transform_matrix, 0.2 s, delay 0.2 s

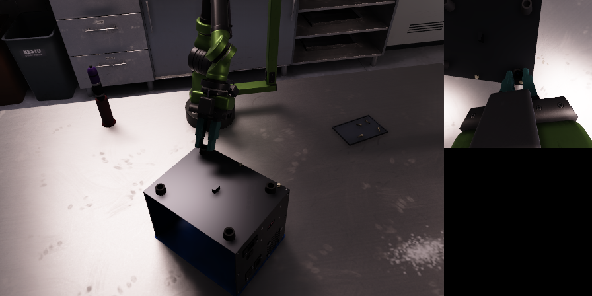R 365 -40 965, 47 -27 -84, -50 -87 0, 21. Camera 1039 -63 1587, -72 7 -69, 13 99 -4
matrix: 0.729 -0.502 0.466 0.365 -0.422 -0.865 -0.271 -0.040 0.539 0.001 -0.843 0.965; gripper: 0.021

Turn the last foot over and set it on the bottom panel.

matrix: 0.729 -0.501 0.466 0.365 -0.422 -0.865 -0.270 -0.040 0.539 0.000 -0.842 0.959; gripper: 0.000
